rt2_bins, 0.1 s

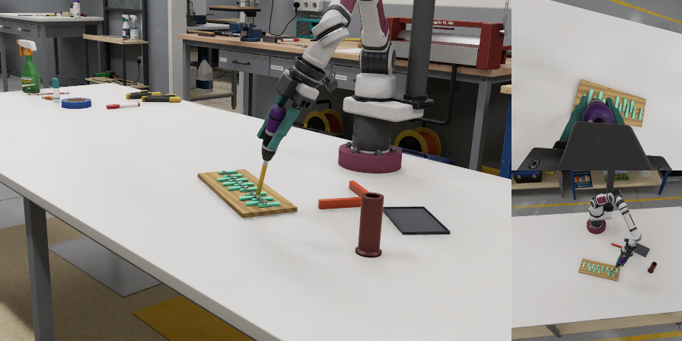R 489 116 923, 29 -37 -88, -16 -93 33, 32. Camera 1346 1030 1213, -64 -71 -27, -75 66 2

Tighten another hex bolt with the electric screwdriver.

0 128 122 131 140 127 128 171
